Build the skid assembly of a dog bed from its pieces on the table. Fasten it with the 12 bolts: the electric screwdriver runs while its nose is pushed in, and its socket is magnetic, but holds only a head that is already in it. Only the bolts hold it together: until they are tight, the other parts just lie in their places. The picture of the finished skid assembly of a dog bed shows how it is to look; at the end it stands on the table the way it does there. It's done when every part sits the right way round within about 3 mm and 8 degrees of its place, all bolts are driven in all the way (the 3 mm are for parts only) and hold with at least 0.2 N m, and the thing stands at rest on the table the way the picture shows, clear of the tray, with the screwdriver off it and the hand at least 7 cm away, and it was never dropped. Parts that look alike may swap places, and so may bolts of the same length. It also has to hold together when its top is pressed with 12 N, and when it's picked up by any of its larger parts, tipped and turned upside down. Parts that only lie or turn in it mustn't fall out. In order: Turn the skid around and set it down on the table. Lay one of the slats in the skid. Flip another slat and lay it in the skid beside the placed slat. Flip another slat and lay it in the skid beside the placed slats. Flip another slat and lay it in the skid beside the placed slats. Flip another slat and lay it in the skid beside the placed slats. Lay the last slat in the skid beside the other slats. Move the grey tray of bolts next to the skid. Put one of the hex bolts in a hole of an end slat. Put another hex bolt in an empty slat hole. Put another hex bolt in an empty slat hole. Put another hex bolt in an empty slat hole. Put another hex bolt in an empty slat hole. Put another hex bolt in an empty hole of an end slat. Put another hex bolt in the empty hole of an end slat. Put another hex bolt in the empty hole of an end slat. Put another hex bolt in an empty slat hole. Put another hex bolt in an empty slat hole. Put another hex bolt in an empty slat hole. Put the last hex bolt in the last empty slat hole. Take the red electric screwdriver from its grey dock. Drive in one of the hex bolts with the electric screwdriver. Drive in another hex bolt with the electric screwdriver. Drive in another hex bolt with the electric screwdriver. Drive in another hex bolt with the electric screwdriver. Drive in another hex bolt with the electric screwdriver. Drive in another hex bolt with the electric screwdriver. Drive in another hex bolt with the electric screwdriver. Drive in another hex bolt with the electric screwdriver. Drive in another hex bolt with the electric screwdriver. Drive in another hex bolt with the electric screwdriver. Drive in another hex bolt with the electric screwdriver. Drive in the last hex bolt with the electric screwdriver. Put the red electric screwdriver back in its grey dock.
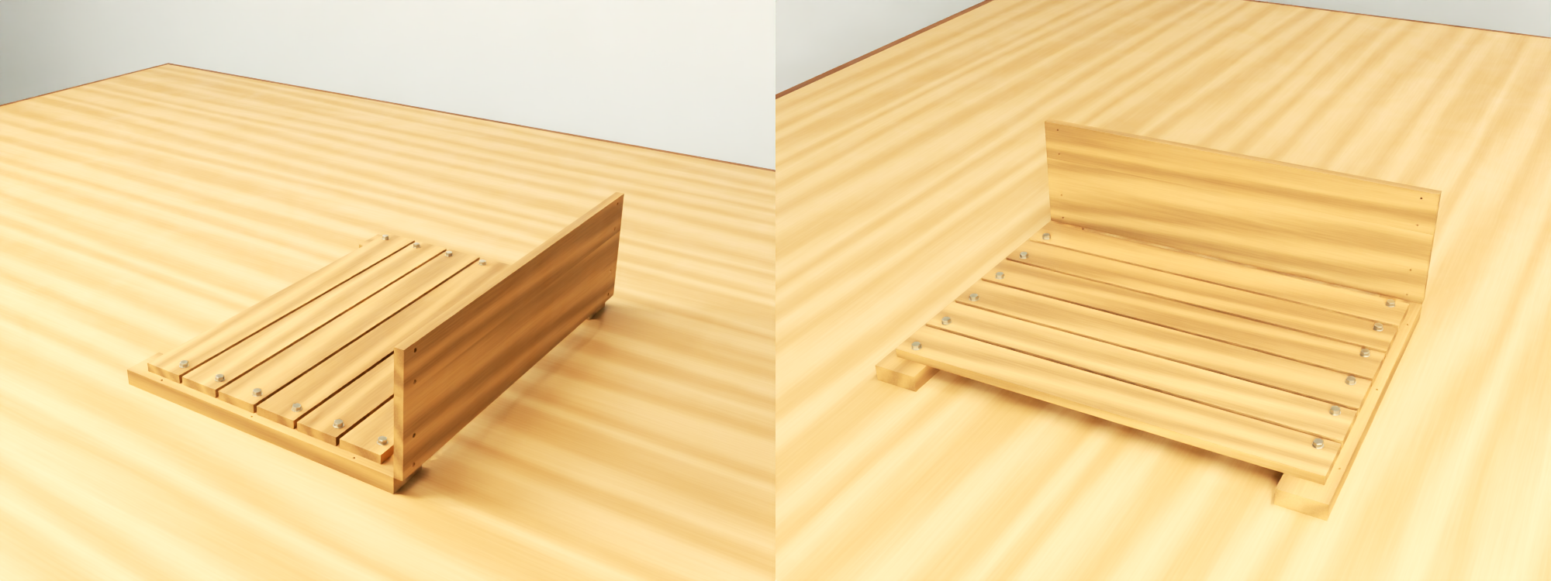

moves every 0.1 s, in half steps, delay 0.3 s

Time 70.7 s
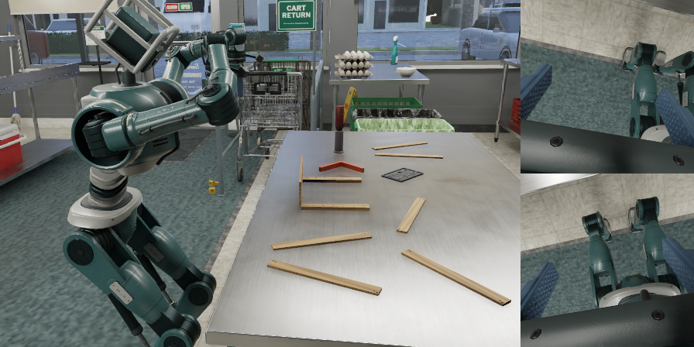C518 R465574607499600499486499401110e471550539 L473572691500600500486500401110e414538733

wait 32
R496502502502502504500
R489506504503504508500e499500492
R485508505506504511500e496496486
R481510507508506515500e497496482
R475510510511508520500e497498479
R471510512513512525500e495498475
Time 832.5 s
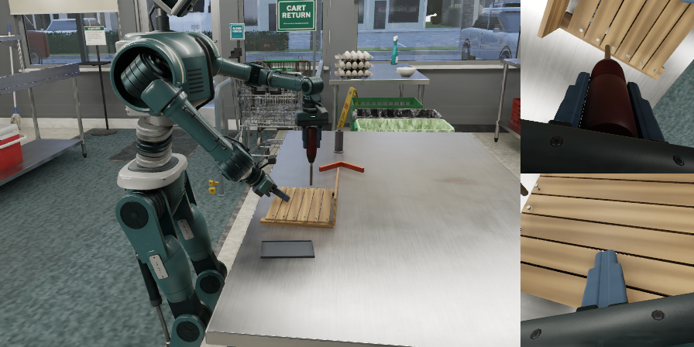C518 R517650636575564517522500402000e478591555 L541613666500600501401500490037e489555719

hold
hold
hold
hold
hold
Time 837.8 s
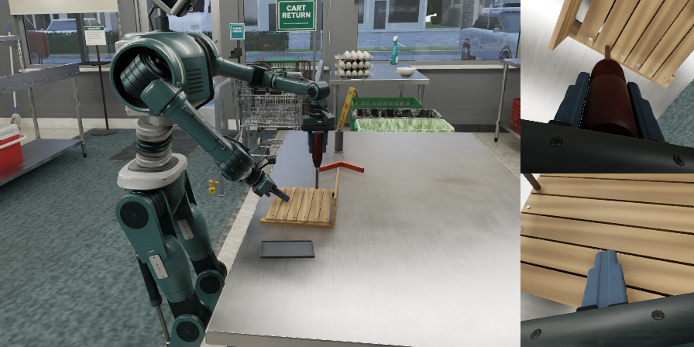C518 R517650636575564517522500402000e478591555 L544617664500600502401501490037e492556716

L500514500
hold
L500514500
hold
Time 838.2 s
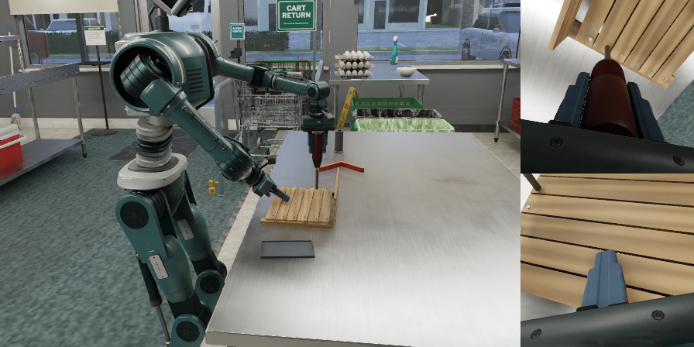C518 R517650636575564517522500402000e478591555 L544618664500600502401501490037e492556716

L500514500
hold
hold
L500516500
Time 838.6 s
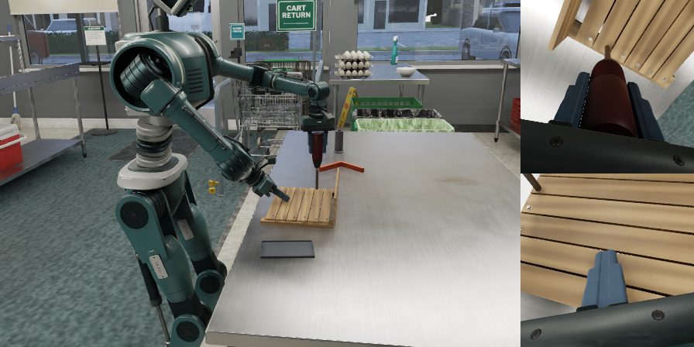C518 R517650636575564517522500402000e478591555 L544618665500600502401501489037e492556716

hold
hold
hold
hold
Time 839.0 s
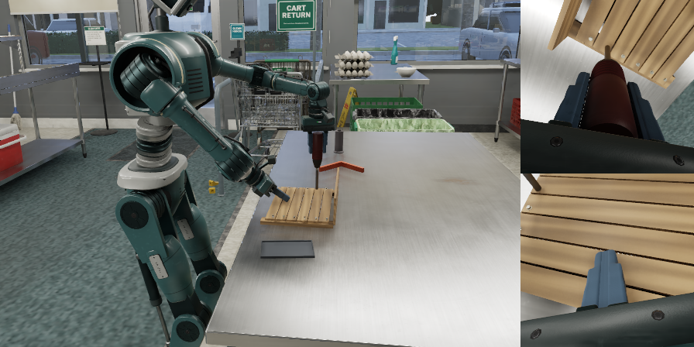C518 R517650636575564517522500402000e478591555 L544618665500600502401501490037e492556716

hold
hold
hold
hold
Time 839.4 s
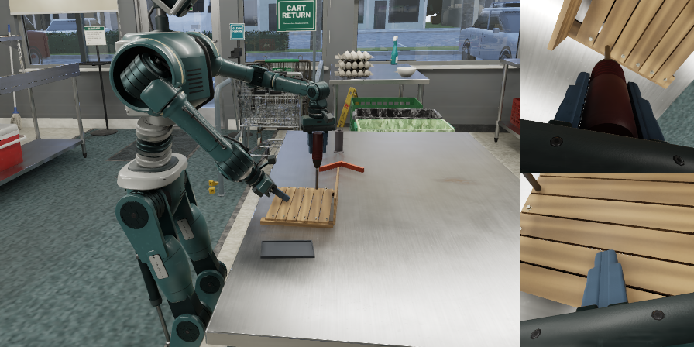C518 R517650636575564517522500402000e478591555 L544618665500600502401501490037e492556716

hold
hold
hold
hold
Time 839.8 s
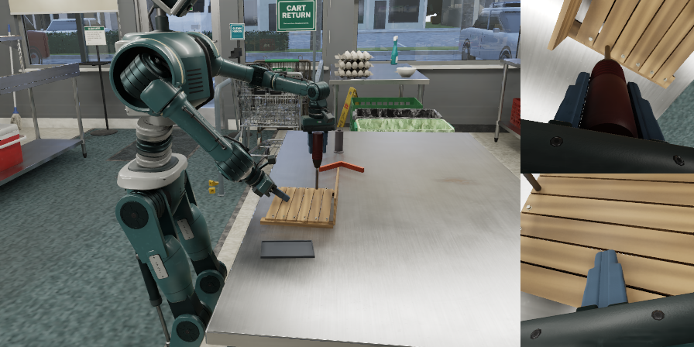C518 R517650636575564517522500402000e478591555 L544618665500600502401501490037e492556716

hold
hold
hold
hold
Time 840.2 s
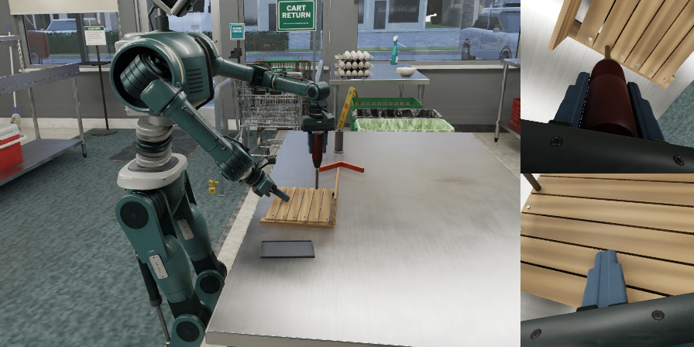C518 R517650636575564517522500402000e478591555 L544618665500600502401501490037e492556716

hold
L500510500
L502494501
L507478501
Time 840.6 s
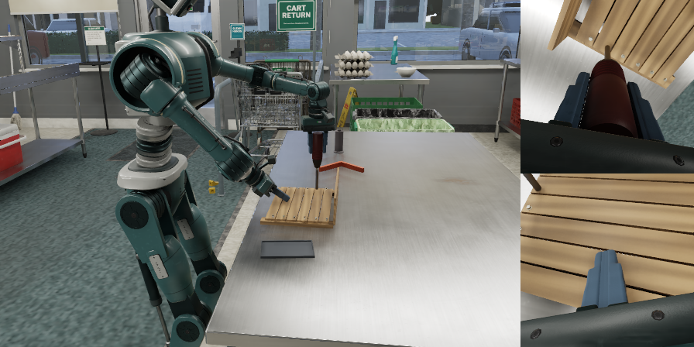C518 R517650636575564517522500402000e478591555 L544618665500600502401501490037e492556716

L523474498
L536474494
L536492494
L530504496
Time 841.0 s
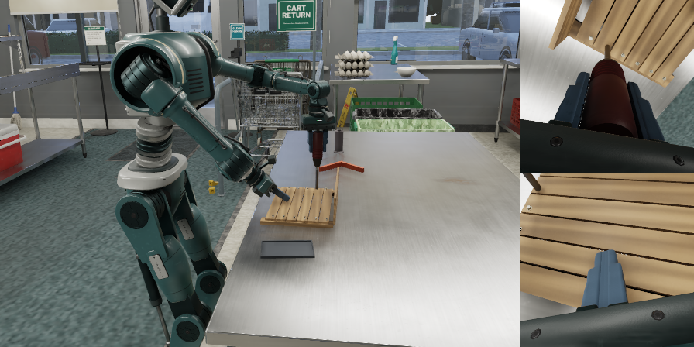C518 R517650636575564517522500402000e478592555 L545615665500600501401500490037e493555716

L517504499
hold
hold
hold
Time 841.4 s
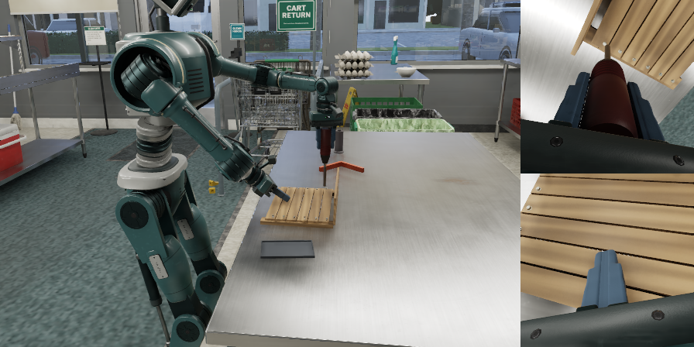C518 R517650636575564517522500402000e478591555 L552614664500600501401500490037e496556712

hold
hold
hold
L500498500
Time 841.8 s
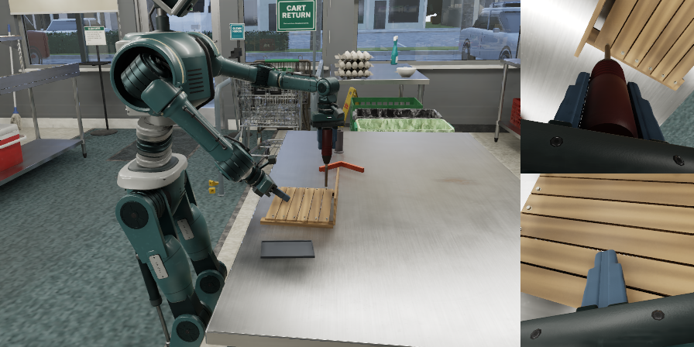C518 R517650636575564517522500402000e478591555 L552614664501600501401501490037e496556712

hold
hold
hold
hold
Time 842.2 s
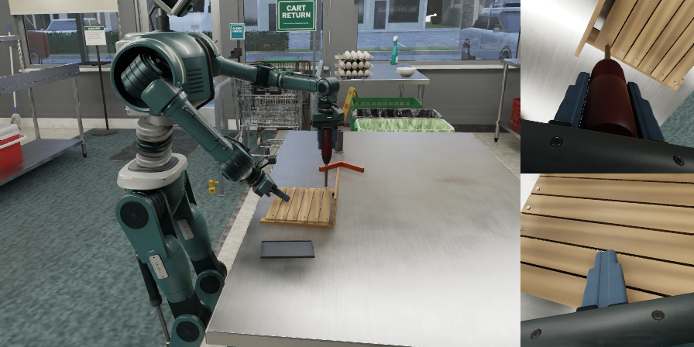C518 R517650636575564517522500402000e478591555 L552614664501600501401501490037e496556712

hold
hold
hold
hold
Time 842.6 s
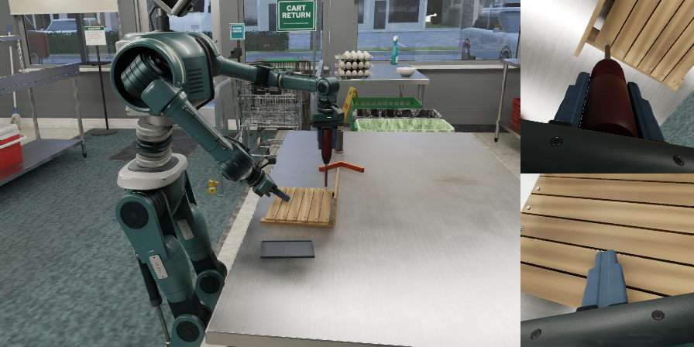C518 R517650636575564517522500402000e478591555 L552614664501600501401501490037e496556712

L501500498
hold
L501502498
L501504498
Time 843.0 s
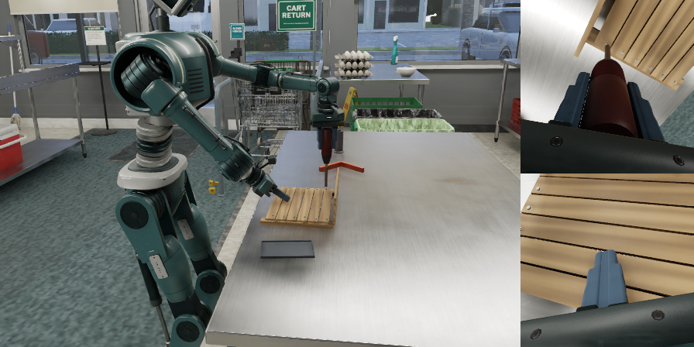C518 R517650636575564517522500402000e478591555 L552614664501600501401501490037e496556712

L500504500
L500502500
L501502498
L501506498
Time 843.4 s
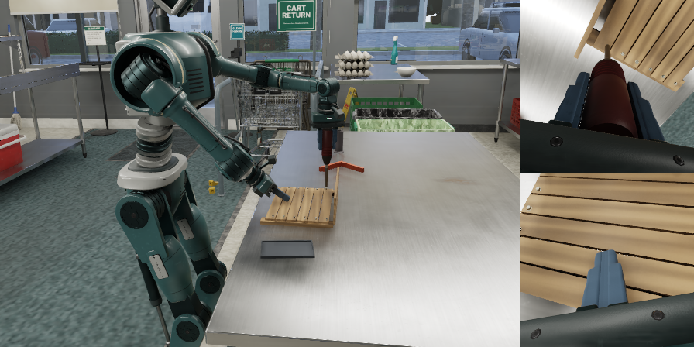C518 R517650636575564517522500402000e478591555 L552615663501600501401501490037e496556712

L500510500
L500514500
L500516500
L500518500
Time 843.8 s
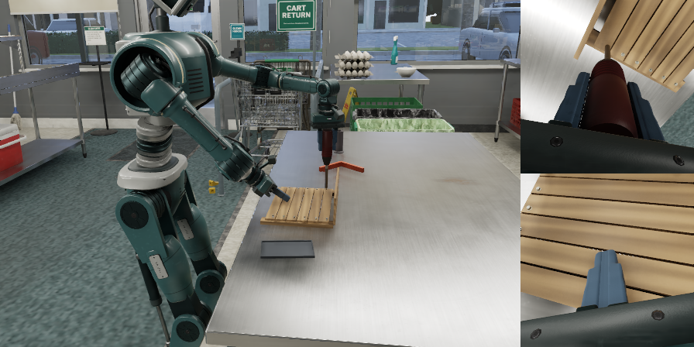C518 R517650636575564517522500402000e478591555 L552615663501600501401501490037e496556712

L502518501
L502518501
hold
hold
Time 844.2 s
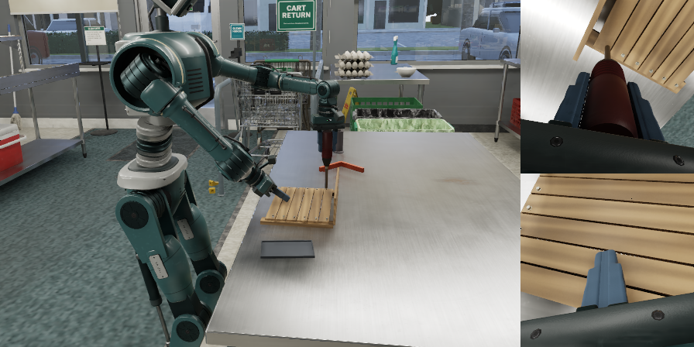C518 R517650636575564517522500402000e478591555 L552616663500600501401501490037e496557711

hold
hold
L502518501
hold
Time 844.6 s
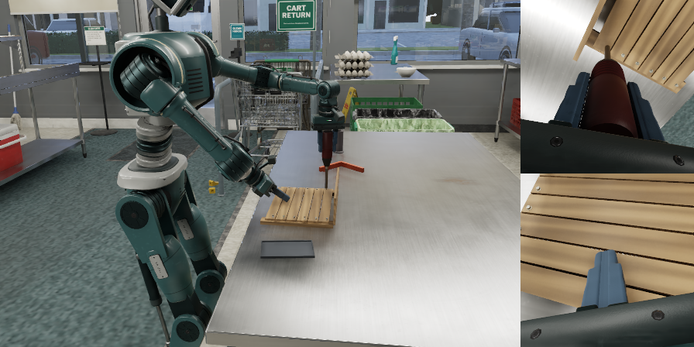C518 R517650636575564517522500402000e478591555 L552616663500600501401500490037e496557711

L500514500
hold
hold
hold
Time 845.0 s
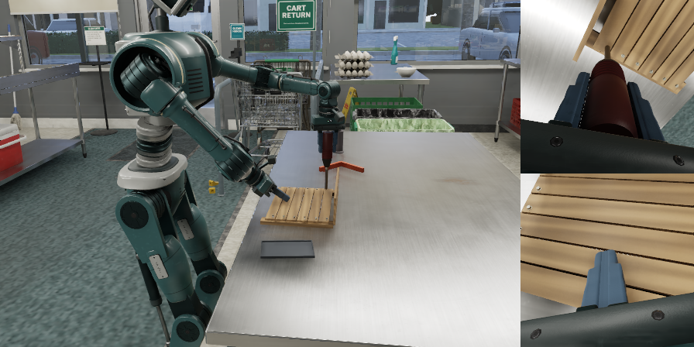C518 R517650636575564517522500402000e478591555 L552617663500600501401500490037e496557711

L500514500
hold
hold
L499514502
